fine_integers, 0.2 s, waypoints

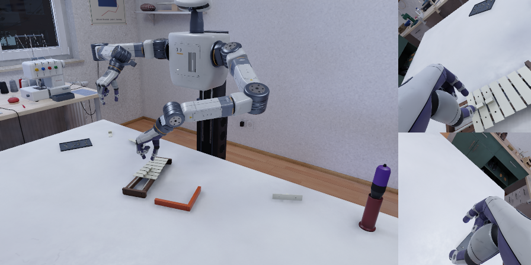R 480 -183 250, 0 0 -100, 100 0 0, 38, tips 15 8 124, 15 79 125, 6 44 74, -10 40 67, -21 40 60. L 576 158 103, 2 -4 -100, -40 92 -5, 9, tips 15 -29 125, 16 -64 125, 6 -43 74, -10 -40 66, -22 -39 60. Base. Camera 1266 907 617, -75 -54 -38, -59 81 1
48038,-18330,24984,22219,22168,10,3821,1524,794,12434,1544,7859,12516,582,4370,7414,-1026,4017,6681,-2109,3955,5975,57555,15765,10325,-6365,30627,-742,936,1493,-2950,12460,1557,-6429,12525,612,-4343,7378,-1027,-4018,6581,-2169,-3860,5964,0,0,0

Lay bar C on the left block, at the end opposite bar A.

44953,-17034,21451,22235,22186,11,2510,1524,1993,12434,1544,7286,12517,581,4340,7474,-1033,4037,6654,-2078,3948,5968,57218,16382,14994,-6358,30648,-756,913,1452,-2961,12409,1545,-6406,12518,604,-4337,7382,-1031,-4011,6584,-2123,-3870,5869,1,0,0
